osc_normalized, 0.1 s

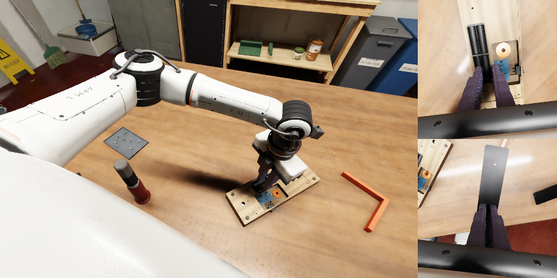R 399 -269 264, 0 0 -100, -13 -99 0, 7. L 441 10 51, 2 -1 -100, -56 -83 0, 19. Base. Head 28 50. Camera 138 36 556, 57 30 -77, 47 -88 0

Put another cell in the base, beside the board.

[0.000, 0.000, 0.000, 0.000, 0.000, 0.000, 1.00, -0.002, 0.000, 0.004, 0.000, 0.000, 0.000, 0.70, 0.000, 0.000, 0.000, 0.000, 0.000]
